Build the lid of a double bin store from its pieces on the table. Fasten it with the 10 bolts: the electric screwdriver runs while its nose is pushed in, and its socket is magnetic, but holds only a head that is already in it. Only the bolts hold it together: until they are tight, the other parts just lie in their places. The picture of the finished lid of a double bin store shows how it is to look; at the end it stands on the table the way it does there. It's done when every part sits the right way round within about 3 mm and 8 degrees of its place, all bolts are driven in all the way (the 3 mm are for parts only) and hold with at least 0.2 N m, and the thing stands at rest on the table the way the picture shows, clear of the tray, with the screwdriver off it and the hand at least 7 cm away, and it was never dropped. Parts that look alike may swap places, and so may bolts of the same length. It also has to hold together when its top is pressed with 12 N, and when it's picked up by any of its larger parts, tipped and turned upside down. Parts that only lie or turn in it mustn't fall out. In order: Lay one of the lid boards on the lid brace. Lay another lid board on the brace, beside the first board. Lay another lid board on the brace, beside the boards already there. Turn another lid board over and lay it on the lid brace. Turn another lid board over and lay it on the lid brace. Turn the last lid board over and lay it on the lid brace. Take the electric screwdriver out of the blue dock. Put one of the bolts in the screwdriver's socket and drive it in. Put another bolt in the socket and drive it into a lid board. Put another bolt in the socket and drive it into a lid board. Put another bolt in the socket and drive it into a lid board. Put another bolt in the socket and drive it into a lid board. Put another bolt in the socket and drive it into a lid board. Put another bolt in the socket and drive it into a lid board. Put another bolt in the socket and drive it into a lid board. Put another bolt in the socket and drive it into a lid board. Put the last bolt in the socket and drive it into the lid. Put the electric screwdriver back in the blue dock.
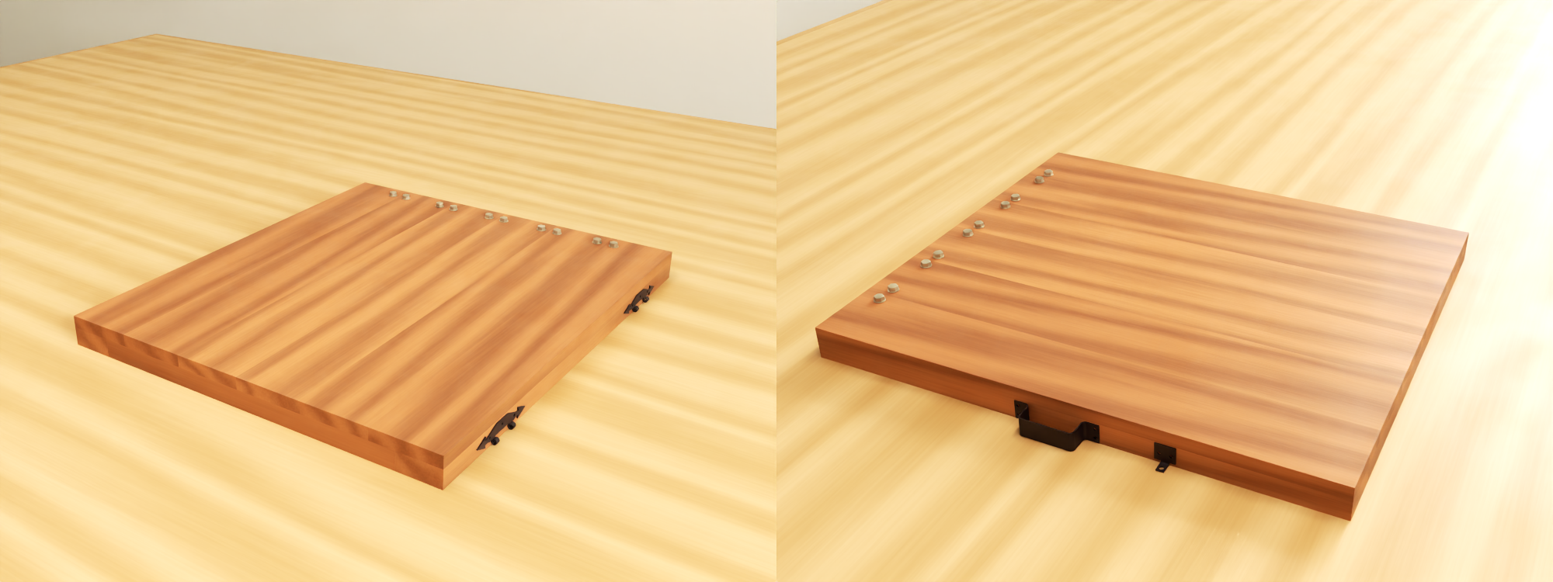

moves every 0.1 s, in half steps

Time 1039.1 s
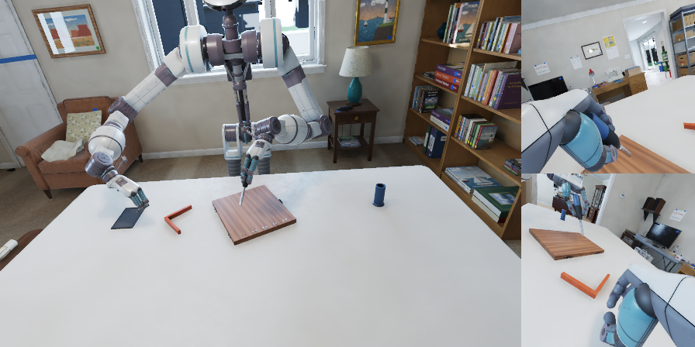C529 R355672504522597504576486436000t524543634i527573635m509554592e309596623 L474644501467588466506538592021t521463653i534419654m510424654e567644625

R420530529490492508500
R426532526491492508500e492490520
R441534521495494507500
R456532515495496505500
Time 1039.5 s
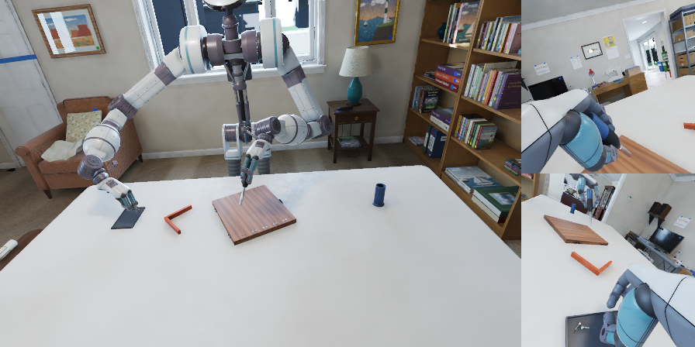C529 R339678509517599499580486442000t524543634i527573635m509554592e307595628 L474644501467588466506538592021t521463653i534419654m510424654e567644625

R475526507497498503500
R486516503
R494508501500500502500
hold
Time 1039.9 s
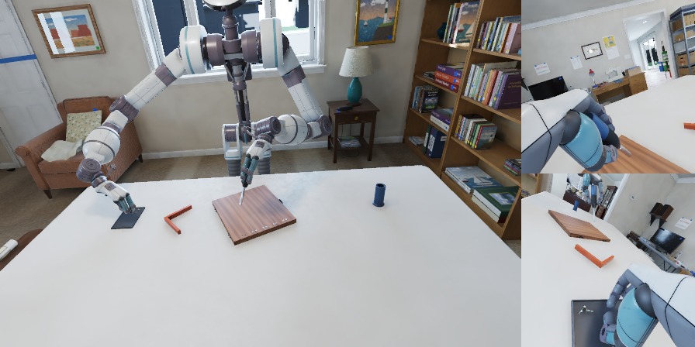C529 R335683510516599497581486443000t524543634i527573635m509554592e308596629 L474644501467588466506538592021t521463653i534419654m510424654e567644625

hold
Lt505468488
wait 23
Lm499508497
hold
hold
Lt506468488
hold
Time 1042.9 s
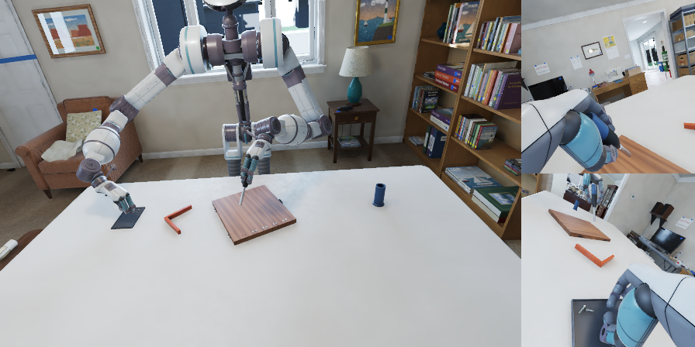C529 R335683510515599497581486443000t524543634i527573635m509554592e308596629 L474644501467588466506538592021t521463653i533419655m509424654e567644625

hold
hold
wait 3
R503500503
R504502507
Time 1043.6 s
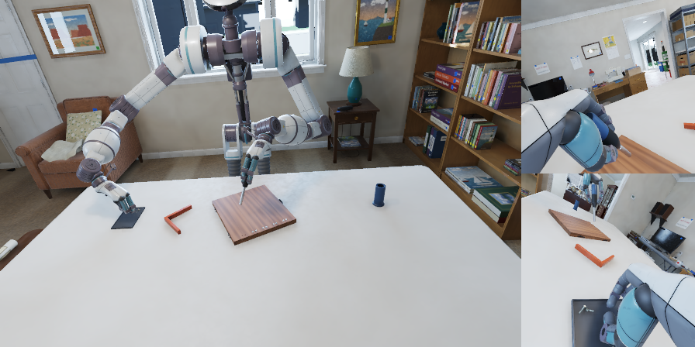C529 R335683511515599497581486443000t524543634i527573635m509554592e308596629 L474644501467588466506538592021t522463653i533419655m509424654e567644625

R504504509500502500500
R506504509
R506502511 Lt505468488
R506502509
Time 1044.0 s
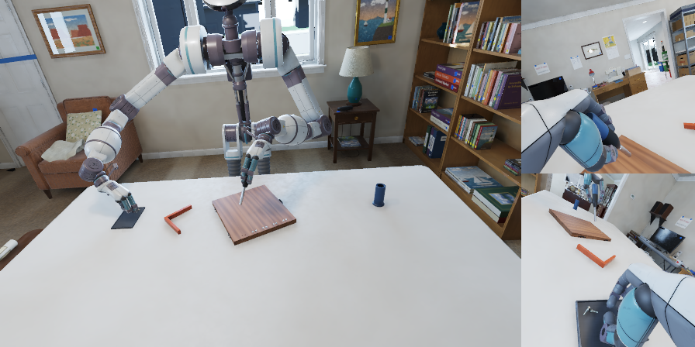C529 R336683513515599497580486442000t524543634i527573635m509554592e308596631 L474644501467588466506538592021t522463653i533419655m509424654e567644625

R506504509500502500500
R506506509
R506504509
R506502509500502498500
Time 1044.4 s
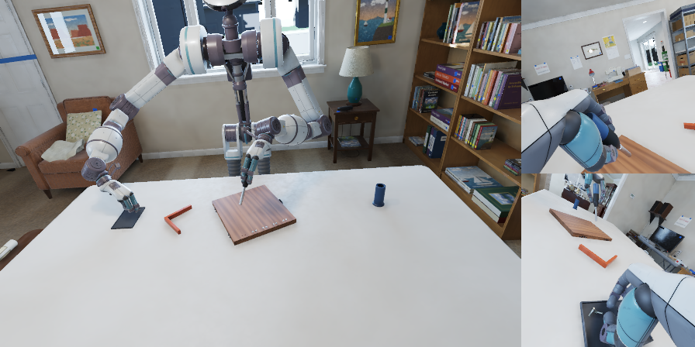C529 R338684514515599497580486441000t524543634i527573635m509554592e307595633 L474644501467588466506538592021t521463653i533419655m509424654e567644625

R506502509
R506504509
R506504509
R503508505500502500500
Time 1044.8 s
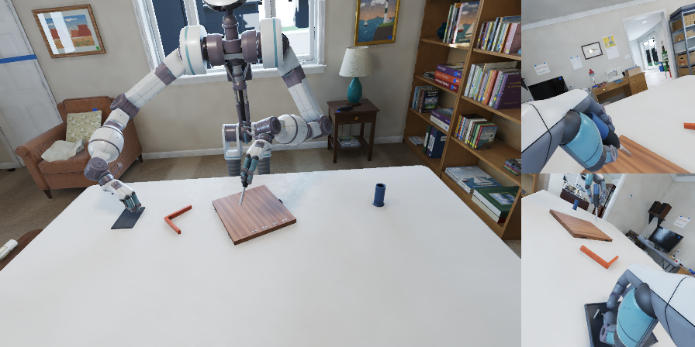C529 R339685516516599497579486440000t524543634i527573635m509554592e307595635 L474644501467588466506538592021t521463653i533419655m509424654e567644625

R500510502
R500512500
R500512500
R500512500
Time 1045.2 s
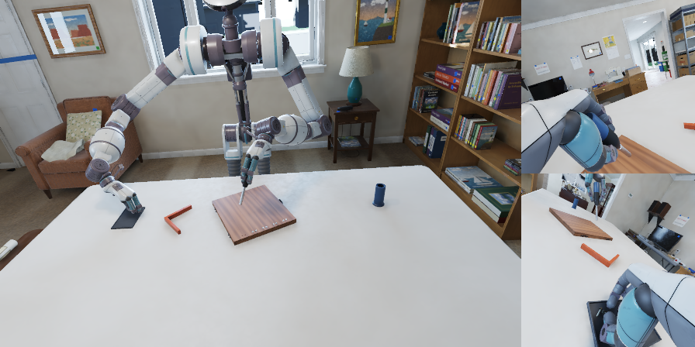C529 R339687517516599497578486440000t524543634i527573635m509554592e308596635 L474644501467588466506538592021t521463653i533419655m509424654e567644625

R500510500
R500500500
Rt500499500
hold
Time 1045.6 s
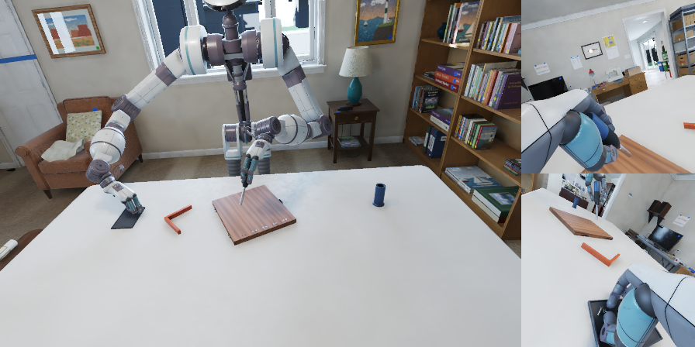C529 R339688517516599497578486440000t524544633i527573635m509554592e308597634 L474645501467588466506538592021t521463653i533419655m509424654e567644625

hold
Rt501500500
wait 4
R500504502
R500506502t499503500i500497500
Rt499504501i500495500
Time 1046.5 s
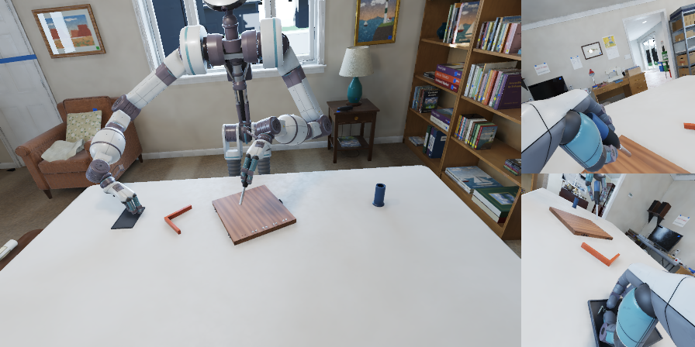C529 R339688517516599497578486440000t524545632i527573635m509554592e308597635 L474644501467588466506538592021t521463653i533419655m509424654e567644625

Ri500495500
R500504500t500503501i500495500
Rt500503501
Ri500497500
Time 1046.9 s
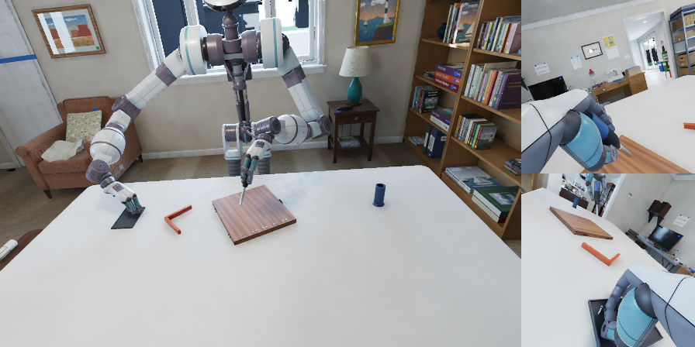C529 R339688517515599497578486440000t524549633i527567636m509554592e308597635 L474644501467588466506538592021t521463653i533419655m509424654e567644625

Rt500499500i500498499
Rt501501499i501496498m500500498
Rt501503498i501495497m500499496
Rt501504498
